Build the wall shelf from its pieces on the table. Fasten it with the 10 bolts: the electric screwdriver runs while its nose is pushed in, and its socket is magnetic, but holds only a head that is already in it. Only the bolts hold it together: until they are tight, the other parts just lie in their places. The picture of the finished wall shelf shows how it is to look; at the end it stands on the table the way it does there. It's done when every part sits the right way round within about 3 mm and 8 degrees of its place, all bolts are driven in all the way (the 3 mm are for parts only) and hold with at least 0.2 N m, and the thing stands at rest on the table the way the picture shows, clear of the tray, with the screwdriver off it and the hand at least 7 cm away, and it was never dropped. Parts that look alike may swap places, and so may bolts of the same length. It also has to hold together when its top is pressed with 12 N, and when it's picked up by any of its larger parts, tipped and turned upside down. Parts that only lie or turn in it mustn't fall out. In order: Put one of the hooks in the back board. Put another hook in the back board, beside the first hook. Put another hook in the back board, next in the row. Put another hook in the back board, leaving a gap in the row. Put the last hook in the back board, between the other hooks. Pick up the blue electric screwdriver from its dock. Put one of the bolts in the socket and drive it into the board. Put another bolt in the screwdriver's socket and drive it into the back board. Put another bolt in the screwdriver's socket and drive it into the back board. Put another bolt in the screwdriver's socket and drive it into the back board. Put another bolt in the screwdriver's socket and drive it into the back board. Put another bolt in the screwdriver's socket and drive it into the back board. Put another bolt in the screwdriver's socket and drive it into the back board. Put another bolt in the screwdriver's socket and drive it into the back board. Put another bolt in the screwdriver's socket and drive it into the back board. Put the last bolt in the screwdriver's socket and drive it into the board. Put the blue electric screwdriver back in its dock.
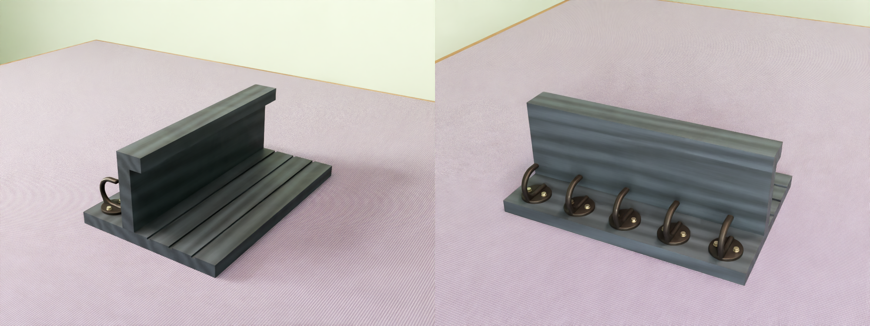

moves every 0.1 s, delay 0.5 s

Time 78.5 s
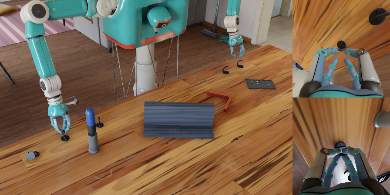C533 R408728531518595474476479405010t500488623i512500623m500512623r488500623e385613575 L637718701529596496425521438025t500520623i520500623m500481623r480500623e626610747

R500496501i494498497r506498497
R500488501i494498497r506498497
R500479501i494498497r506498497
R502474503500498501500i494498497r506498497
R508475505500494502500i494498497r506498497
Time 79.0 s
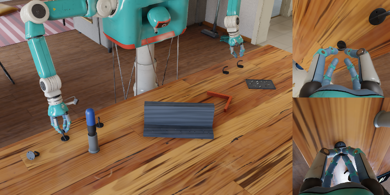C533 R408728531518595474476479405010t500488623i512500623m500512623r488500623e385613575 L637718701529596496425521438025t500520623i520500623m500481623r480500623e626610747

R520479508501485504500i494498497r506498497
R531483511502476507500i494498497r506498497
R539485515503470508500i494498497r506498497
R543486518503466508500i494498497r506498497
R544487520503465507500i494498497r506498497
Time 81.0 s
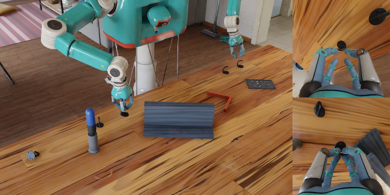C533 R477706543506598517600493504010t500489623i512500623m500512623r488500623e409629556 L637718701529596496425521438025t500520623i520500623m500481623r480500623e626610747

R508518502501492497500i494498497r505498498e513509500
R502521506i494498497r506498498
R500520507i494498497r506498497
R500516506i494498497r506498497
R500508503i494498497r506498497
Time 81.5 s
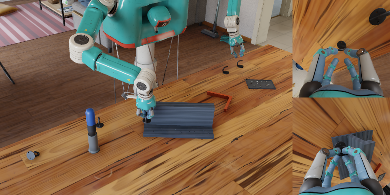C533 R499710534501595531580480557010t500489623i512500623m500512623r488500622e436640549 L637719701529596496425521438025t500520623i520500623m500481623r480500623e626610747

Ri494498497r505498497
Ri494498497r505498497
Ri494498497r505498497
Ri494498497r505498498
Ri494498497r505498498
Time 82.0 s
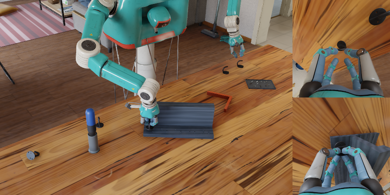C533 R502721536502595532575478562010t500489623i512500623m500512623r488500623e440645550 L637718701529595496425521438025t500520623i520500623m500481623r480500623e626610747

R500498501i494498497r505498498
Ri494498497r506498497
Ri494498497r506498497
Ri494498497r506498497
Ri494498497r505498497
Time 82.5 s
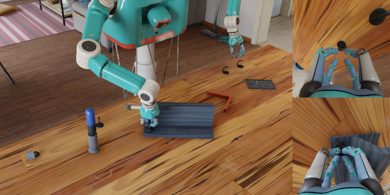C533 R502721537502595532575478562009t500489623i512500623m500512623r488500622e440646550 L637718701529596496425521438025t500520623i520500623m500481623r480500623e626610747

Ri494498497r505498498
Ri494498497r505498498
Ri494498497r505498498
Ri494498497r506498497
Ri494498497r506498497
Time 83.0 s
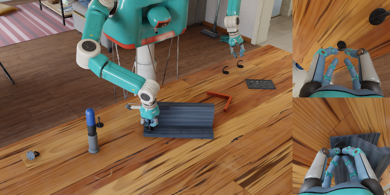C533 R502721537502595532575478562010t500489623i512500623m500512623r488500622e440646550 L637718701529596496425521438025t500520623i520500623m500481623r480500623e626610747

Ri494498497r505498497
Ri494498497r505498498
Ri494498497r505498498
Ri494498497r505498498
Ri494498497r505498497
Ri494498497r505498497
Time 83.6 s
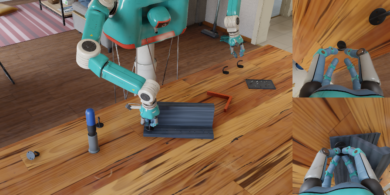C533 R502721537502595532575478562009t500489623i512500623m500512623r488500623e440646550 L637718701529596496425521438025t500520623i520500623m500481623r480500623e626610747

Ri494498497r505498497
Ri494498497r505498498
Ri494498497r505498498
Ri494498497r505498498
Ri494498497r505498498
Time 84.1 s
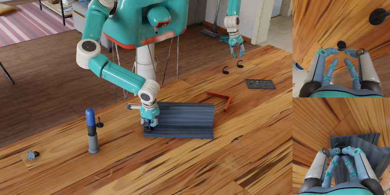C533 R502721537502595532575478562009t500489623i512500623m500512623r488500623e440646550 L637718701529596496425521438025t500520623i520500623m500481623r480500623e626610747

Ri494498497r505498498
R501499500i494498497r505498498
R503500499i494498497r505498498
R504500499i494498497r505498497
R503500499i494498497r505498497
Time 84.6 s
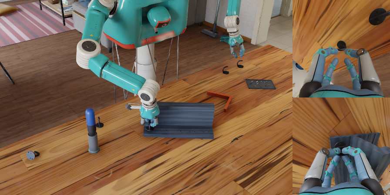C533 R502721537502595532575478562009t500489623i512500623m500512623r488500622e440646550 L637718701529596496425521438025t500520623i520500623m500481623r480500623e626610747

R502500500i494498497r505498497
R501500500500500499500i494498497r505498498
R501501500i494498497r505498498
R500501501i494498497r505498498
Ri494498497r505498498
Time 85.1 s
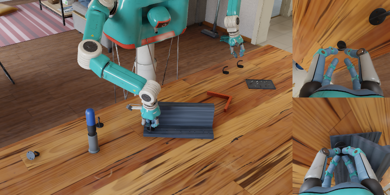C533 R503722536502595532575478562009t500489623i512500623m500512623r488500623e441646550 L637718701529596496425521438025t500520623i520500623m500481623r480500623e626610747

R499499501i494498497r505498498
Ri494498497r505498498
Ri494498497r505498498
Ri494498497r505498498
Ri494498497r505498498
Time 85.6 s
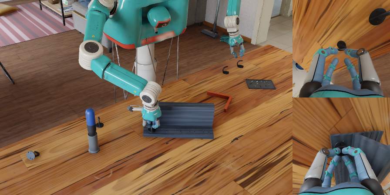C533 R504723536503595532575477562009t500489623i512500623m500512623r488500622e442647550 L637718701529596496425521438025t500520623i520500623m500481623r480500623e626610747

Ri494498497r505498498
Ri494498497r505498498
Ri494498497r505498498
Ri494498497r505498498
Ri494498497r505498498
Ri494498497r505498498
Ri494498497r505498498
Ri494498497r505498498
Ri494498497r505498498
Ri494498497r505498498
Ri494498497r505498498
Ri494498497r505498498
Ri494498497r505498498
Ri494498497r505498498
Ri494498497r505498498
Ri494498497r505498498
Ri494498497r505498498
Ri494498497r505498498
Ri494498497r505498498
Ri494498497r505498498
Ri494498497r505498498
Ri494498497r505498498
Ri494498497r505498498
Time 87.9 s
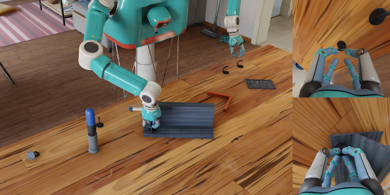C533 R504723536503595532575477562009t500489623i512500623m500512623r488500623e442647550 L637718701529596496425521438025t500520623i520500623m500481623r480500623e626610747

Ri494498497r505498498
Ri494498497r505498498
Ri494498497r505498497
Ri494498497r505498497
Ri494498497r505498498
Ri494498497r505498498
Ri494498497r505498498
Ri494498497r505498498
Ri494498497r505498498
Ri494498497r505498498
Ri494498497r505498498
Ri494498497r505498498
Ri494498497r505498498
Ri494498497r505498498
Ri494498497r505498498
Ri494498498r505498498
Ri494498498r505498498
Ri494498497r505498498
Ri494497497r505498498
Ri494497497r505498498
Ri494497497r505498498
Ri494497497r505498498
Ri494497497r505498498
Ri494497497r505498498
Ri494497497r505498498
Ri494497497r505498498
Ri494498497r505498498
Ri494498497r505498498
Ri494498497r505498498
Ri494498497r505498498
Ri494498497r505498498
Ri494498497r505498498
Ri494498497r505498498
Ri494498497r505498498
Ri494498497r505498498
Ri494498497r505498498
Ri494498497r505498498
Ri494498497r505498498
Rt500503499i494498497r505498498
Ri494498497r505498498
Ri494498497r505498498
Rt500504498i494497497r505498498
Ri494497497r505498498
Ri494498497r505498498
Ri494498497r505498498
Ri494498497r505498498
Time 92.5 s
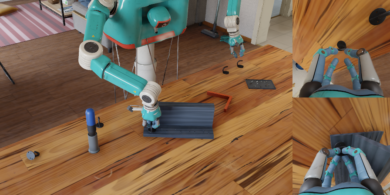C533 R504723536503595532575477562009t500489623i512500623m500512623r488500623e442647550 L637718701529596496425521438025t500520623i520500623m500481623r480500623e626610747

Ri494498497r505498498
Ri494498497r505498498
Ri494498497r505498497
Ri494498497r505498497
Ri494498497r505498498
Ri494498497r505498498
Ri494498497r505498498
Ri494498497r505498498
Ri494498497r505498498
Ri494498497r505498498
Ri494498497r505498498
Ri494498497r505498498
Ri494498497r505498498
Ri494498497r505498498
Ri494498497r505498498
Ri494498497r505498498
Ri494498497r505498498
Ri494498497r505498498
Ri494498497r505498498
Ri494498497r505498498
Ri494498497r505498498
Ri494498497r505498498
Ri494498497r505498498
Ri494498497r505498498
Ri494498497r505498498
Ri494498497r505498497
Ri494498497r505498497
Ri494498497r505498498
Ri494498497r505498498
Ri494498497r505498498
Ri494498497r505498498
Ri494498497r505498498
Ri494498497r505498498
Ri494498497r505498498
Ri494498497r505498498
Ri494498497r505498498
Ri494498497r505498498
Ri494498497r505498498
Ri494498497r505498498
Ri494498497r505498498
Ri494498497r505498498
Ri494498497r505498498
Ri494498497r505498498
Ri494498497r505498498
Ri494498497r505498497
Ri494498497r505498497
Ri494498497r505498498
Ri494498497r505498498
Ri494498497r505498498
Ri494498497r505498498
Ri494498497r505498498
Ri494498497r505498498
Ri494498497r505498498
Ri494498497r505498498
Ri494498497r505498498
R500496501i494498497r505498498
R500494501i494498497r505498498
Ri494498497r505498497
Ri494498497r505498497
Ri494498497r505498497
Ri494498497r505498498
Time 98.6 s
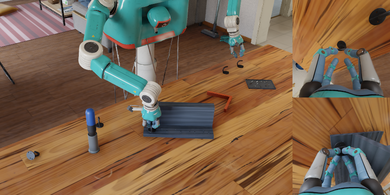C533 R504723536503595532575477562009t500489623i512500623m500512623r488500623e442647550 L637718701529596496425521438025t500520623i520500623m500481623r480500623e626610747

Ri494498497r505498498
Ri494498497r505498498
R499498501i494498497r505498498
Ri494498497r505498498
Ri494498497r505498498
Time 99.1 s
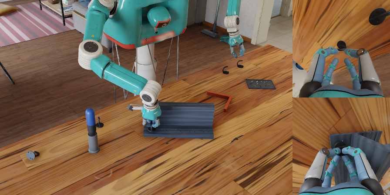C533 R504722537502595532575477562009t500489623i512500623m500512623r488500622e442647550 L637718701529596496425521438025t500520623i520500623m500481623r480500623e626610747

Ri494498497r505498498
Ri494498497r505498497
Ri494498497r505498497
Ri494498497r505498497
Ri494498497r505498498
Ri494498497r505498498
Ri494498497r505498498
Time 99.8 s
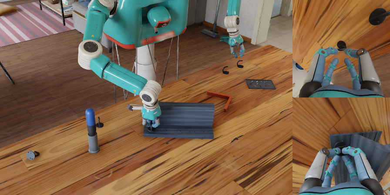C533 R504722537503595532575477562009t500489623i512500623m500512623r488500623e442647550 L637718701529596496425521438025t500520623i520500623m500481623r480500623e626610747

Ri494498497r505498498
Ri494498497r505498498
Ri494498497r505498498
Ri494498497r505498498
Ri494498497r505498497
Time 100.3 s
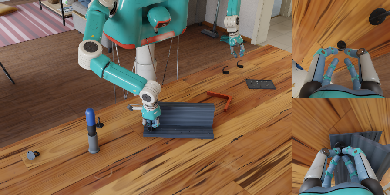C533 R504722537503595532575477562009t500489623i512500623m500512623r488500623e441647550 L637718701529596496425521438025t500520623i520500623m500481623r480500623e626610747

Ri494498497r505498497
Ri494498497r505498497
Ri494498497r505498498
Ri494498497r505498498
Ri494498497r505498498
Ri494498497r505498498
Ri494498497r505498498
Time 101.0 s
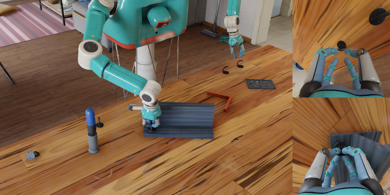C533 R504722537503595532575477562009t500489623i512500623m500512623r488500622e441647550 L637718701529596496425521438025t500520623i520500623m500481623r480500623e626610747

Ri494498497r505498498
Ri494498497r505498498
Ri494498497r505498498
Ri494498497r505498497
Ri494498497r505498497
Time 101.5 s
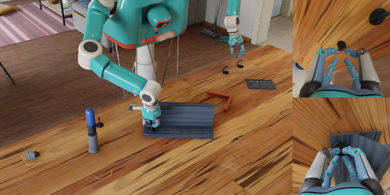C533 R504722537503595532575477562009t500489623i512500623m500512623r488500623e441647550 L637718701529596496425521438025t500520623i520500623m500481623r480500623e626610747

Ri494498497r505498497
Ri494498497r505498498
Ri494498497r505498498
Ri494498497r505498498
Ri494497497r505498498
Ri494497497r505498498
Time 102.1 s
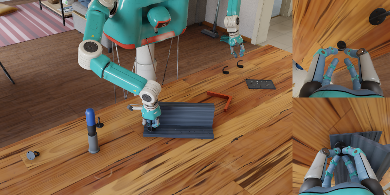C533 R504722537503595532575477562009t500489623i512500623m500512623r488500622e441647550 L637718701529596496425521438025t500520623i520500623m500481623r480500623e626610747

Ri494497497r505498498
Ri494497497r505498498
Ri494497497r505498497
Ri494497497r505498497
Ri494497497r505498498
Ri494497497r505498498
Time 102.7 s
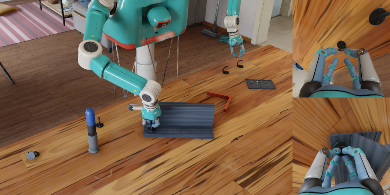C533 R504722537503595532575477562009t500489623i512500623m500512623r488500623e441647550 L637718701529596496425521438025t500520623i520500623m500481623r480500623e626610747

Ri494497497r505498498
Ri494497497r505498498
Ri494497497r505498498
Ri495497497r505498498
Ri495497497r506498497
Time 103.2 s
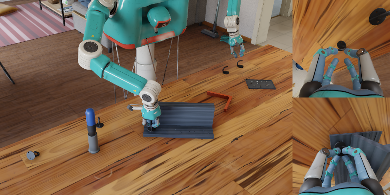C533 R504722537503595532575477562009t500489623i512500623m500512623r488500623e441647550 L637718701529596496425521438025t500520623i520500623m500481623r480500623e626610747

Ri495497497r506498497
Ri494498497r505498497
Ri494497498r505498498
R498498500i494497498r505498498
R496499500501500501500i494497498r505498498
R496499500i494497497r505498497
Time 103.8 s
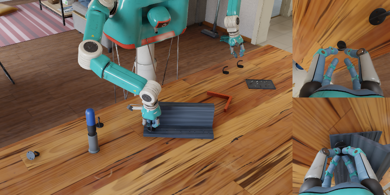C533 R504722537503595532575477562009t500489623i512500623m500512623r488500623e441647550 L637718701529596496425521438025t500520623i520500623m500481623r480500623e626610747

R498500500i494497497r505498497
Ri494497497r505498498
R500500501i495497497m499494497r505498498
Ri495497497m499494497r505498498
R500499500i495497497m499494497r506498498
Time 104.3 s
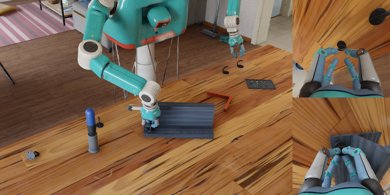C533 R503722537502595533575477562009t500489623i512500623m500512623r488500623e441647550 L637718701529596496425521438025t500520623i520500623m500481623r480500623e626610747

R500499499i494497497m499494497r505498497
R500500500i494497497m499494497r505498497
Ri494497497r505498497
R500500501i495497498r505498498
R500500501500501500500i495497498r505498498
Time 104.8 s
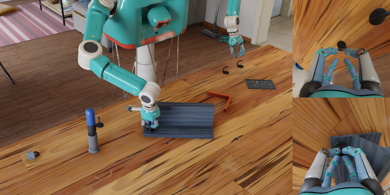C533 R503723537502595533575477562009t500489623i512500623m500512623r488500623e441647550 L637718701529596496425521438025t500520623i520500623m500481623r480500623e626610747

R499498500500500500500i495497498r505498498
R499498500i494497497r505498498
Ri494497497r505498498
Ri494497497r505498498
Ri495497498m499494497r505498498
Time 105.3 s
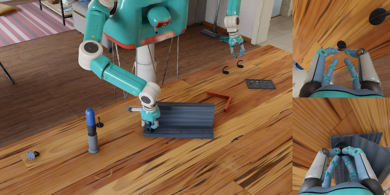C533 R503724536502595533575477562009t500489623i512500623m500511623r488500622e442648550 L637718701529596496425521438025t500520623i520500623m500481623r480500623e626610747

Ri495497498m499494497r505498498
Ri495497497m499494497r505498497
Ri494497497r505498497
Ri495497498r505498498
Ri495497498r505498498
Ri495497498r505498498
Ri494497497r505498497
Ri494497497r505498497
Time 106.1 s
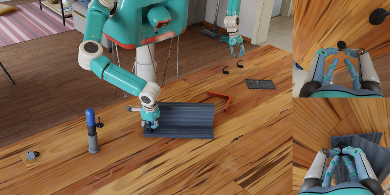C533 R503724536502595533575477562009t500489623i512500622m500511623r488500623e442648550 L637718701529596496425521438025t500520623i520500623m500481623r480500623e626610747

Ri495497498r505498498
Ri495497498r505498498
Ri495497498r505498498
Ri495497497r505498498
Ri495497497r505498498
Rt500504498i495497498r505498498
Ri495497498r505498498
Ri495497498r505498498
Ri495497498r505498498
Ri495497498r505498498
Ri495497497r505498497
Ri495497497r505498497
Ri495497498r505498498
Ri495497498r505498498
Ri495497498r505498498
Ri495498498m500495498r504498498
Rt500501499i498499499m500498499r502499499
Rt500499500i501500500m500501500r499500500
Rt500498500i502500500m500502500r498500500
Rt500497500i503500500m500503500r497500500
Rt500496500i504500500m500504500r496500500
Rt500494500i506500500m500506500r494500500
Ri504500500
hold
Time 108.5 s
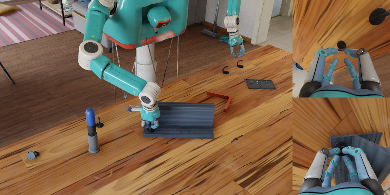C533 R503724536502595533575477562011t500488623i513500623m500513623r487500623e442648550 L637718701529596496425521438025t500520623i520500623m500481623r480500623e626610747

Ri501500500
hold
hold
hold
hold
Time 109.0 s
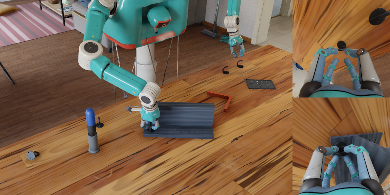C533 R503724536502595533575477562024t500481623i519500623m500519623r481500623e442648550 L637718701529596496425521438025t500520623i520500623m500481623r480500623e626610747

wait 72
L500500501
L503506502500498500500
L506512503500496500500
L507514502500496500500
L507513502500497500500
L505510501
L502507500
L501503500
L501501501
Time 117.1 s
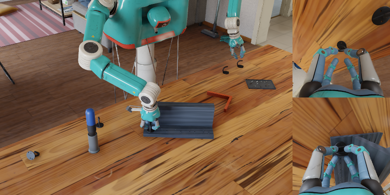C533 R503724536502595533575477562026t500481623i519500623m500520623r480500623e442648550 L638722701529596497427521435025t500520623i520500623m500481623r480500623e627613746

L500501501
L499501501
L499500500
hold
hold
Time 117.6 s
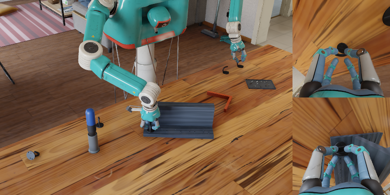C533 R503724536502595533575477562026t500481623i519500623m500520623r480500623e442648550 L641727702529596498428521433025t500520623i520500623m500481623r480500623e628617745

hold
hold
hold
hold
Lt500497500i497500500m500504500r503500500
Lt500496500i495500500m500505500r505500500
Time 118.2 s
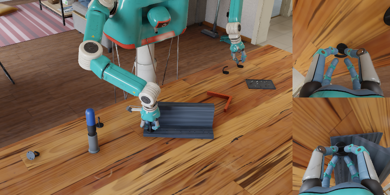C533 R503724536502595533575477562026t500481623i519500623m500520623r480500623e442648550 L640728702529596498428521433025t500520623i520500623m500481623r480500623e628618744

Lt500496500m500505500
Lt500496500i495500500m500506500r505500500
Lt500496500i495500500m500506500r505500500
Lt500496500i495500500m500506500r505500500
Lt500495500i499500500m500502499r505500500
Lt500499499i497500498m500504498r502500499
Lt500496497i491500495m500509495r507500496
hold
Li492500497m500508496
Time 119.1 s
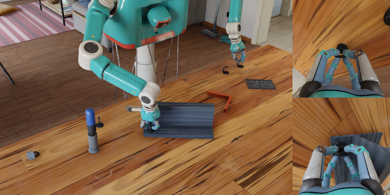C533 R503724536502595533575477562026t500481623i519500623m500520623r480500623e442648550 L641728702529596498428521433013t500514623i514500623m500487624r486500623e628618744

Li493500497
hold
hold
hold
hold
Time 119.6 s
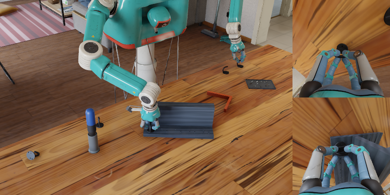C533 R503724536502595533575477562026t500481623i519500623m500520623r480500623e442648550 L641728702529596498428521433010t500512623i513500623m500489623r489500623e628618744

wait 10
Lm501507497
Lm501507497
Lm501507497
hold
hold
Lm501508496
Lm501508496
Lm501507497
Lm501507497
Lm501507497
Lm501508496
Lm501508496
Lm501508496
Lm501507496
Lm501507496
Lm501507497
Lm501507497
R500497500 L500496500m501507497
R499492498 L499488500m501507496
R499485496 L500479499m501508496
R499479496 L502473500m501507496
R500476496 L504469500m501507497
